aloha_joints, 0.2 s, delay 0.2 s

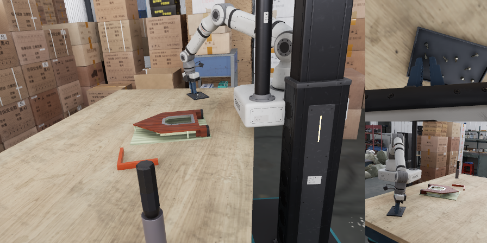R joints -37 65 64 -10 51 95, 627 391 23, 8 -11 -99, -78 -63 1, 11. Torso joints 503. Base. Camera -1004 390 427, 94 5 -34, 2 -100 -8
[-0.650, 1.130, 1.125, -0.183, 0.892, 1.656, 0.10, 0.503, 0.000, 0.000, 0.000]

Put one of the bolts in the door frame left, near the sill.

[-0.651, 1.139, 1.128, -0.185, 0.879, 1.651, 0.10, 0.503, 0.000, 0.000, 0.000]
